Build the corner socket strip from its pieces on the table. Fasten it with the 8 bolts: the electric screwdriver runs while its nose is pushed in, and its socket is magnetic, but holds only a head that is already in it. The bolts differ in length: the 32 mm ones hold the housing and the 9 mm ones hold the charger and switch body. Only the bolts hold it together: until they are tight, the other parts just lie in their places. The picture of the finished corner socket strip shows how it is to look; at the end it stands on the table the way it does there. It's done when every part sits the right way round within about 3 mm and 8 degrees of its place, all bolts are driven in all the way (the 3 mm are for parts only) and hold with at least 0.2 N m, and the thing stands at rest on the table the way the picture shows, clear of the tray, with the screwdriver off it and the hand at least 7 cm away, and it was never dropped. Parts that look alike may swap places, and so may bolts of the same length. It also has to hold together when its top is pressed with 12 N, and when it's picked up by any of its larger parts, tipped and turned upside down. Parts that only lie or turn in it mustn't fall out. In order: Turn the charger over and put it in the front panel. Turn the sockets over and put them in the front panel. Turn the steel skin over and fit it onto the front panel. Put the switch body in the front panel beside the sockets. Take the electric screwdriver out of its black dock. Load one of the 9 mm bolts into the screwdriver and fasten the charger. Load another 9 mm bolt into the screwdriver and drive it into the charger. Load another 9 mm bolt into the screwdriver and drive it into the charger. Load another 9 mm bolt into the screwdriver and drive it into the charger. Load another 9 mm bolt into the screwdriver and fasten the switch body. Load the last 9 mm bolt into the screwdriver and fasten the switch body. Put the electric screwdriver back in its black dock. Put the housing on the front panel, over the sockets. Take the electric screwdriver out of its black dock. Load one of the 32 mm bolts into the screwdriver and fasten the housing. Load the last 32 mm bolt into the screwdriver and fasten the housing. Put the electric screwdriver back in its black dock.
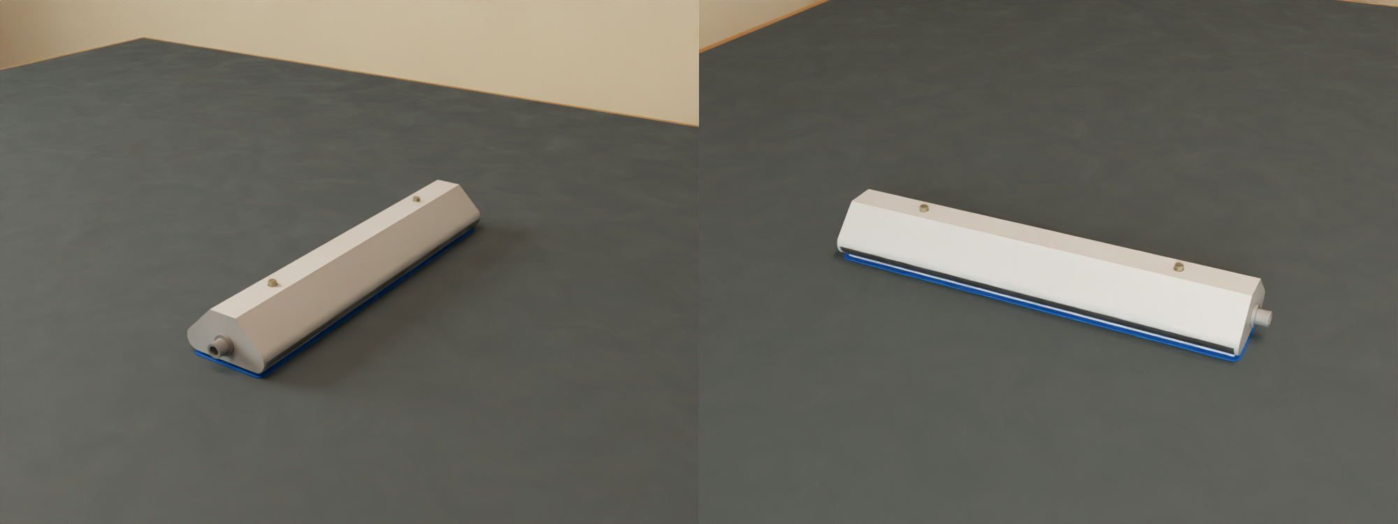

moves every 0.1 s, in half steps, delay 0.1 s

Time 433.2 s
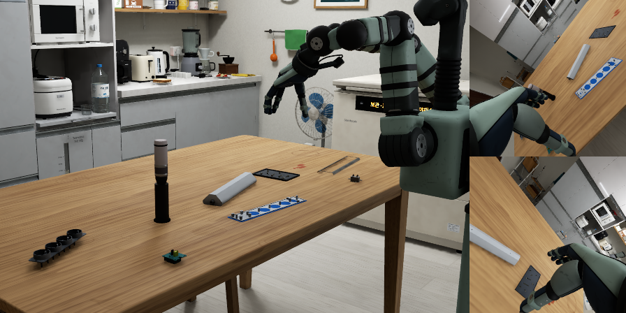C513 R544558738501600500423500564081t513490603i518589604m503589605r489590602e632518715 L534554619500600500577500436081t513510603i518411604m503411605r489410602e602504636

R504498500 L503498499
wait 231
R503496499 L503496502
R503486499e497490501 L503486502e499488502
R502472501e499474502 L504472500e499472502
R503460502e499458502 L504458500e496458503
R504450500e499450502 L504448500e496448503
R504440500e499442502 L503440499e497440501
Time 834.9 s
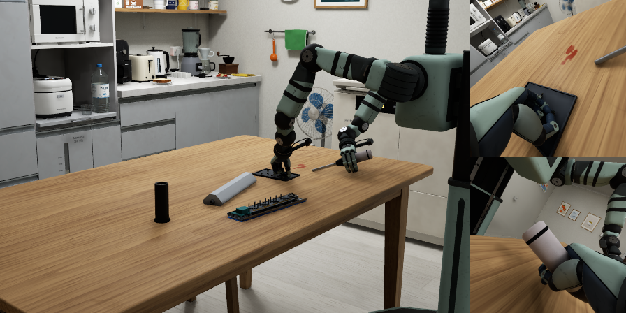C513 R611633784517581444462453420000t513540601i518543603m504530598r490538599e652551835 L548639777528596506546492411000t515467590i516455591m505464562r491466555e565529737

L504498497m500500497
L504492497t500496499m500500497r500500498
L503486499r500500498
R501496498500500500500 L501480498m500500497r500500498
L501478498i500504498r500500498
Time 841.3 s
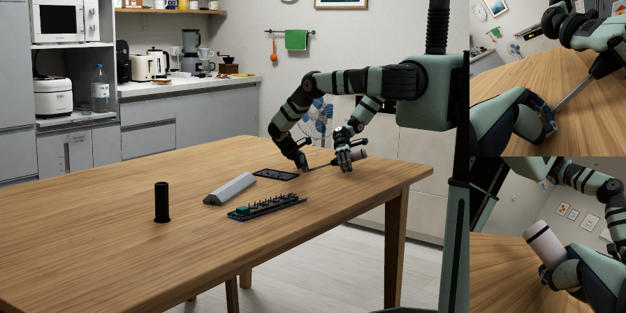C513 R606633784516581444462453421000t514539601i518543603m504530598r491537600e651553834 L570640800545589492481500402000t514465589i516454591m506463553r491464548e566551741

Lt500499500i501505498
Lm500500501
Rr501499500 Lr500500501
Rr501500501
hold
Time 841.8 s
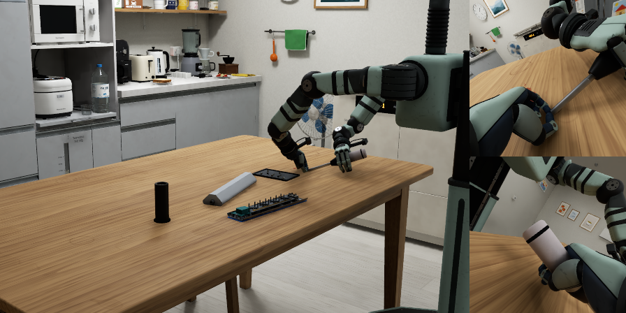C513 R606633785516581444462453421000t514539601i518543603m504530598r490537599e651553834 L569640800545589492481500402000t514465589i516455591m505463554r491464548e566551741

Rm500497498r500497498 Lt500498500i501505497
hold
Lt500499500i500503498
Rr501499500 Lt500499500i500501500
R496498500 Lt500501500i500499500
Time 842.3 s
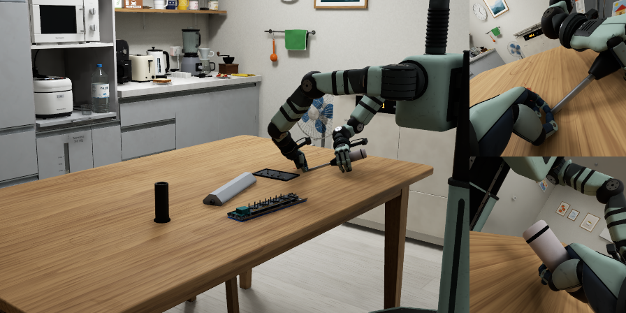C513 R606633785516581444462453421000t514539601i518543603m504530598r490536599e651553834 L569640800545589492481500402000t514465589i516454591m506463554r491464549e566551741

hold
Rr500498499 Lt500502500i500499500
Rr500497498 Lt500503501i500498501
Li500498501
R496498503r501498499 Lt500503501
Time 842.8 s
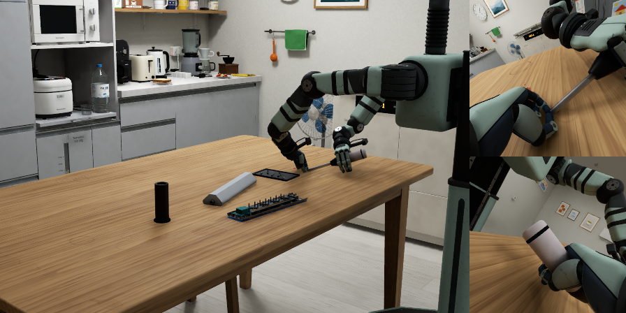C513 R606633784516581444462453421000t514539601i518543603m504530598r490536599e651553834 L569640800545589492481500402000t514466588i516454590m506463554r491464549e566551741

R499498502r500499500 Lt500503502i500498501
R504498500 Lt501504502
R509498496r500498499 Li500498501
R514498496r501498499
R516498495 Lt501504503
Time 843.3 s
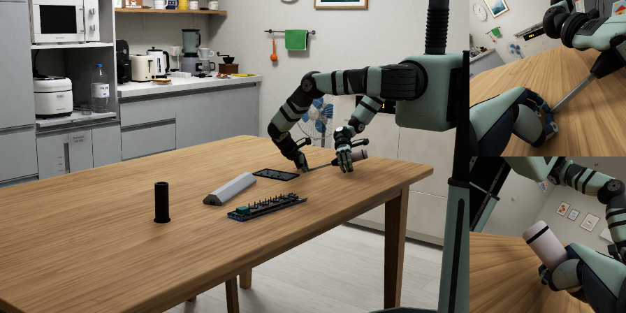C513 R607633784516581444462453421000t513539601i518543603m504530598r490537599e651553834 L570640800545589492481501402000t514467588i516452591m506463554r491464549e566551741

R522498494 Li500498502
R520496493 Li499498502
hold
hold
hold
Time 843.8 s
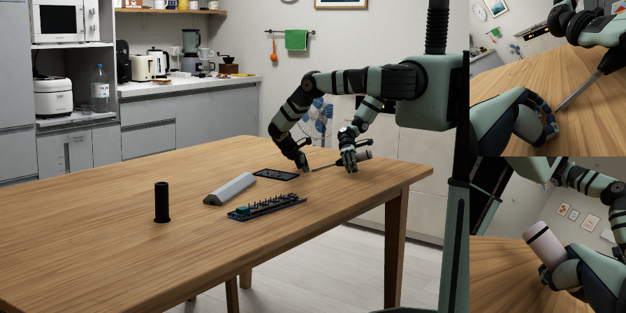C513 R611633783516581444462453421000t513540601i518543603m504530598r490537599e652551835 L570640800545589492481501402000t515469590i516452591m506463554r491464549e567550741

hold
hold
hold
Lt500502502i500499501
hold
Lt500501502
hold
Lt499501501
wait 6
Lt499501500i500499500
hold
Li500499500
Li500500501
hold
Lt498500501
hold
hold
hold
R501494498 L502502497
R501476498 L497494498i499500500
R498458495501502498500e513472510 L489484499i500500499
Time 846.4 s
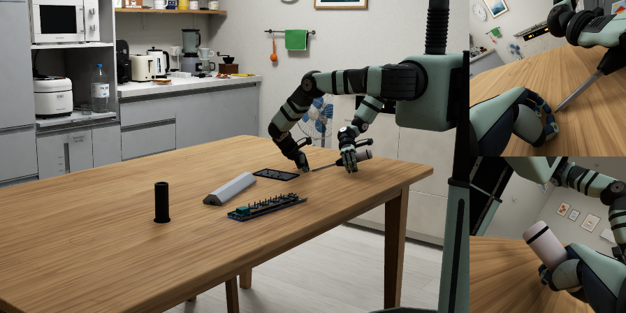C513 R611633783517581444462453421000t513540601i518543603m504530598r490537599e652551835 L570640800545589492481501402000t514468590i516452592m506463554r491464549e567550741

R491444483500510491500 L484472500i500500499
R483438470498518483500 L485464498500498500500t501500500m500501504r500501503
R472430464497524477500 L483454493501494503500t502501500i500499500m500500505r500502505
R470432460496524475500 L483452486501490503500i500499501m500500505r500502505
R464434462495526476500 L483444481501486503500m500500504r500501504
